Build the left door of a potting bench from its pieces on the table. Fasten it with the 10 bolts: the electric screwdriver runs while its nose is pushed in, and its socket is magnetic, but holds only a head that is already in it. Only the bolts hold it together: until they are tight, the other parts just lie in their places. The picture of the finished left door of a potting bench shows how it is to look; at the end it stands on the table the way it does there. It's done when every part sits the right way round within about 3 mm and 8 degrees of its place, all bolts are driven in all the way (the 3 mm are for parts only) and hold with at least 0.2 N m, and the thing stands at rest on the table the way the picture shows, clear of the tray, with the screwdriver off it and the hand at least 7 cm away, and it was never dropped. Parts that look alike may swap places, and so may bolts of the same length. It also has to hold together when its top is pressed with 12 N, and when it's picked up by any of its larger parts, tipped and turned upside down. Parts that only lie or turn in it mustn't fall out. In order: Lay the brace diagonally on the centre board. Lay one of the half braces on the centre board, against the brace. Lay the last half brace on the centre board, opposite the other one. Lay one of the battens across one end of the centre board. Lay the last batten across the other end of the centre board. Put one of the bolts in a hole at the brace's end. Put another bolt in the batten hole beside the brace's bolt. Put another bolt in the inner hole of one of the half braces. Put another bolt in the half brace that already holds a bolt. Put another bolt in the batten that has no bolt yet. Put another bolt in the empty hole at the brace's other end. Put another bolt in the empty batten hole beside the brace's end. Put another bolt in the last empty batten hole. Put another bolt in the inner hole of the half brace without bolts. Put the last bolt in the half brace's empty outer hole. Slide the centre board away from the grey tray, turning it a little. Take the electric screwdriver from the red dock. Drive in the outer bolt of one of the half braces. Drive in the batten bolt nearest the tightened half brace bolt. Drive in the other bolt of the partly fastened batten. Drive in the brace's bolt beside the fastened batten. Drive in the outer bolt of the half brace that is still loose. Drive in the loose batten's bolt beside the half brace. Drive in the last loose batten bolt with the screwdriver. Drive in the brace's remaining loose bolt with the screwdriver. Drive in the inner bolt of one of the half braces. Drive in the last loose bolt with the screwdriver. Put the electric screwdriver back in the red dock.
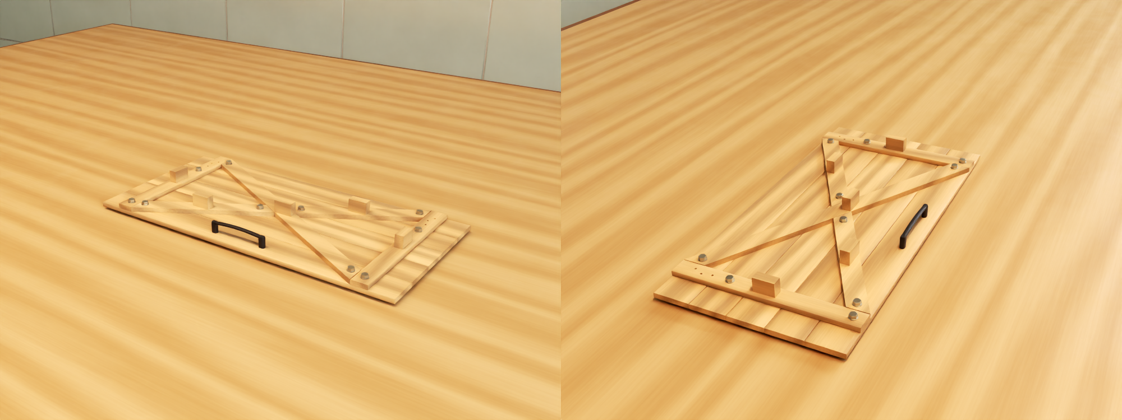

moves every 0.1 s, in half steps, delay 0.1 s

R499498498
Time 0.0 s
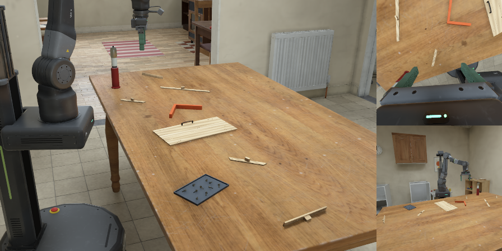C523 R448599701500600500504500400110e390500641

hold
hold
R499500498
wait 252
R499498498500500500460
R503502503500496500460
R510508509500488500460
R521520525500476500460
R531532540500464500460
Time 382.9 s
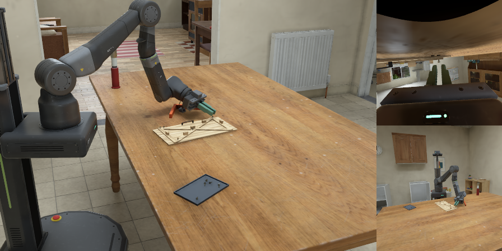C523 R528659651577533446558499582010e456556660

R497464472521510493500
R497474454534514488500
R497484442545520485500
R496494434551524483500
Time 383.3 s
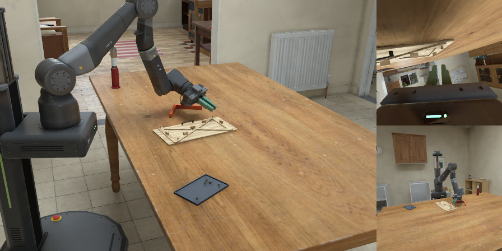C523 R528651644575539446564479574010e455547654

R495500430553526482500
R495502430554528484500
R495502430554530484500
R497502429552532484500
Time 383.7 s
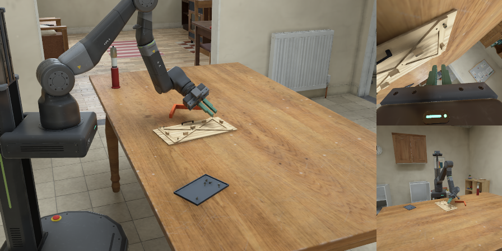C523 R527651629570551449572447545010e456539641

R499502429552534484500
R495504430550536485500
R491502431548538486500
R494500432549538488500
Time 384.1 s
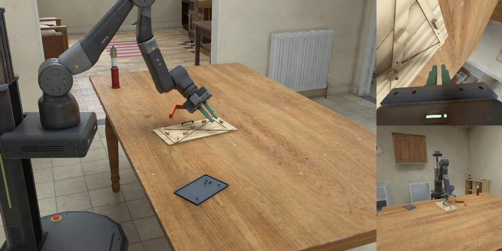C523 R526653614563562453571429502010e457534628

R498500433549540488500
R500500432547542488500
R498500431545544489500
R496502432543544490500
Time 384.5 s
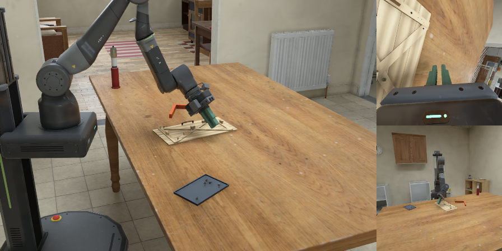C523 R526653600555573459558431456010e456529614

R494504432542546492500
R496506432540548493500
R500504430538548493500
R497502429538550493500
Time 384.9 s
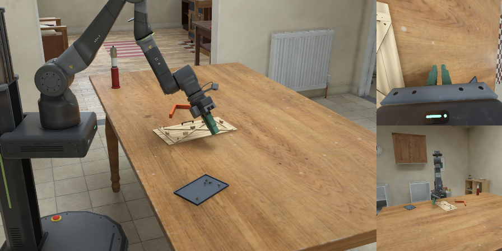C523 R526654585547581465532448421010e455527603

R495498430536552494500
R496498432535552497500
R496500434533552497500
R498500433529552499500
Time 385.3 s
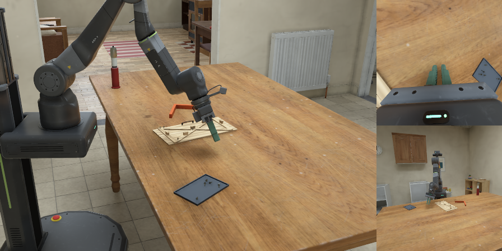C523 R526654570538588473497472404010e455526597

R499498435528554501500
R495500436528554503500
R491502436527556504500
R492500433525558504500
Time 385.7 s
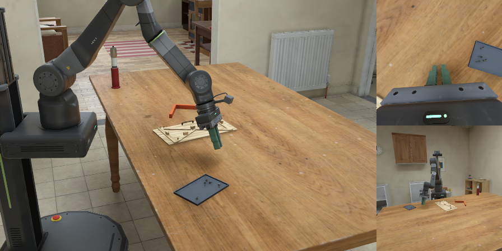C523 R526654555528594479459492409010e456528591

R496498432525558504500
R498500431523558505500
R496502432522560507500
R495498430520560508500
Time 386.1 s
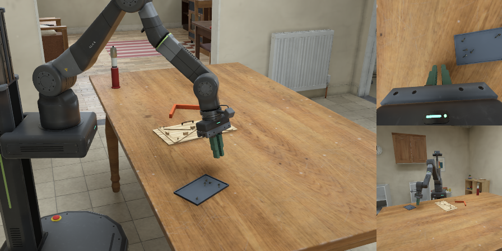C523 R525655540517598487424505435010e458532581

R493496430516560509500
R494496432514558510500
R496500438514556510500
R497510448511548509500
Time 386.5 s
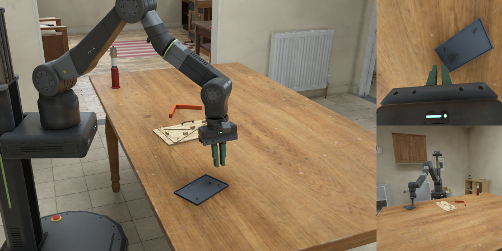C523 R524655525506600495403504475010e460538571

R496518463509536508500
R495524479504522505500
R497524491501510502500
R497520499500504500500
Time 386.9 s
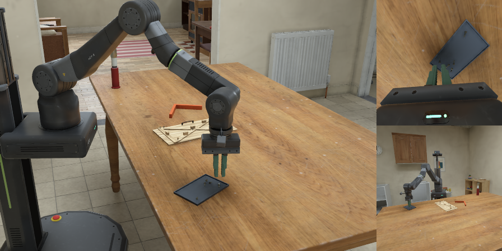C523 R524659518500600500400500499010e463546564

R498512501
hold
hold
hold
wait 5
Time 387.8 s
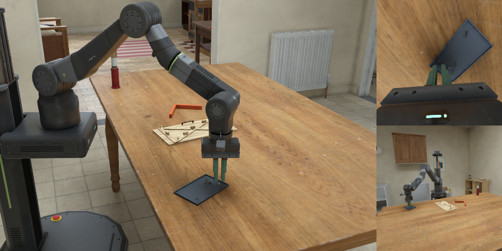C523 R524662518500600500400500500010e464548563

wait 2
R496502501
R497506503500502500500
R497512503500506500500
R495516504
R494516502500504500500
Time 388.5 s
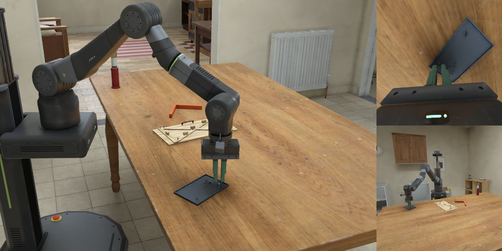C523 R524663518500600500400500501010e465549563

R498510501
R500506500
R499504503
R499502503
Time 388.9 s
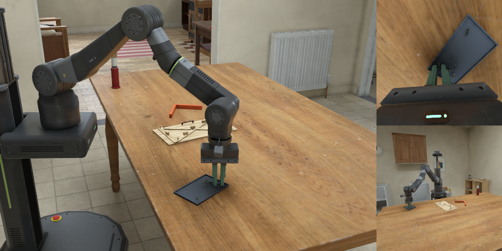C523 R523666518500600500400500503010e465550562

hold
R498500501499500498490
hold
hold
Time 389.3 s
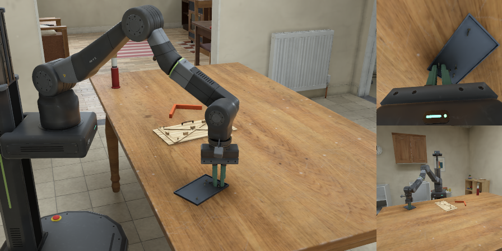C523 R523667518500600500400500503010e465550562

hold
hold
hold
hold
